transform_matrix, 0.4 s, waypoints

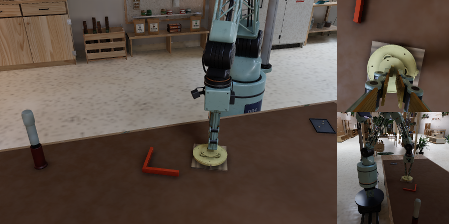R 401 -498 76, 0 0 -100, -79 61 0, 16. Base. Camera 1111 -1125 736, -74 45 -49, 52 85 0
matrix: -0.614 -0.789 -0.001 0.401 -0.789 0.614 0.003 -0.498 -0.002 0.003 -1.000 0.076; gripper: 0.016
base: 0.000 0.000 0.000

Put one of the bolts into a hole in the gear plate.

matrix: -0.310 -0.941 -0.135 0.415 -0.947 0.292 0.138 -0.403 -0.091 0.170 -0.981 0.084; gripper: 0.017
